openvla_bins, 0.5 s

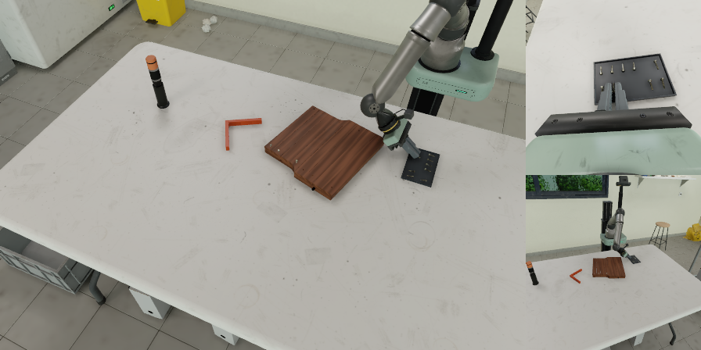R 506 -74 1426, 70 67 26, -46 70 -55, 6. Base. Camera 1849, -3 -63 -77

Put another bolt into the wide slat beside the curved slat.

121 121 117 131 122 130 0 128 128 128
